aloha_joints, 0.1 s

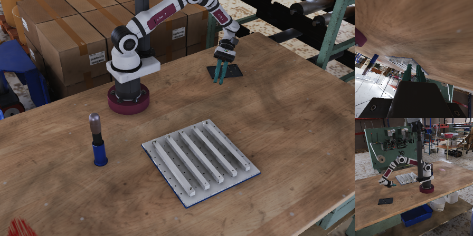R joints -84 59 79 -67 104 -81, 169 329 84, 50 -62 -60, 60 75 -28, 12. Camera 1101 -553 968, -61 45 -65, 57 82 3
[-1.474, 1.032, 1.380, -1.166, 1.818, -1.417, 0.15]

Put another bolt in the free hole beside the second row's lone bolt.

[-1.567, 1.076, 1.248, -1.139, 1.833, -1.421, 0.15]
